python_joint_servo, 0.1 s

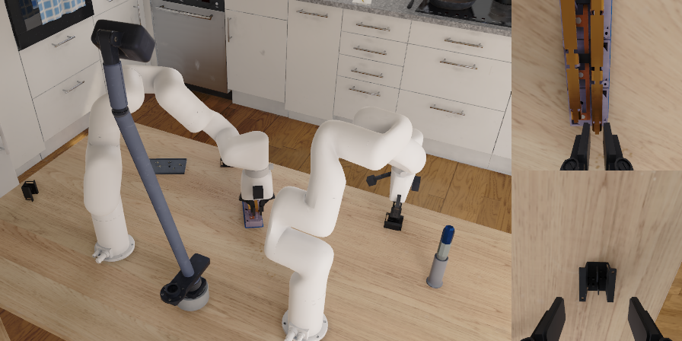R joints -4 19 -8 117 4 44 -115, 566 -435 91, 0 0 -100, 98 18 0, 70. L joints 49 13 1 128 -1 38 82, 365 -26 76, 1 -1 -100, 53 -85 1, 15. Camera -847 -647 1240, 71 37 -60, 46 -89 0
right.servo_j([-0.069, 0.334, -0.142, 2.034, 0.066, 0.773, -2.002])
right.gripper.move(0.070)
left.servo_j([0.849, 0.227, 0.014, 2.243, -0.012, 0.662, 1.428])
left.gripper.move(0.015)

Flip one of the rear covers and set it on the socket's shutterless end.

left.servo_j([0.834, 0.202, 0.008, 2.234, -0.009, 0.695, 1.405])
left.gripper.move(0.040)
